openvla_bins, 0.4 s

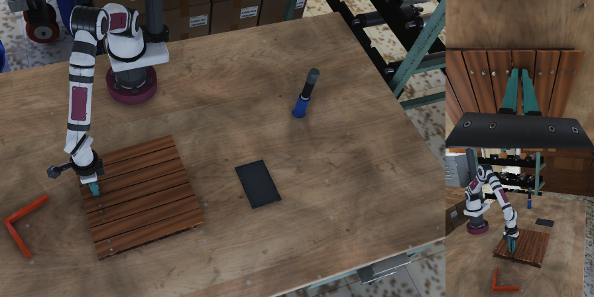R -364 116 1258, -8 52 85, -28 -83 48, 6. Camera 1210, 8 -52 -85

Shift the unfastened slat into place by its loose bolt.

128 128 128 128 128 128 67
